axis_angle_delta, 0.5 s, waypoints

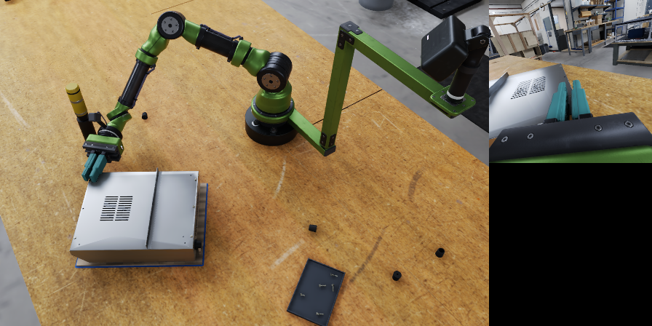R 562 -54 86, 70 71 -6, 71 -70 0, 11. Camera 634 804 997, -36 -55 -75, -83 56 -1

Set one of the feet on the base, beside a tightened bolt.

position: -1.7 -0.6 2.8; rotation: 0.52 0.80 -0.30 5.8
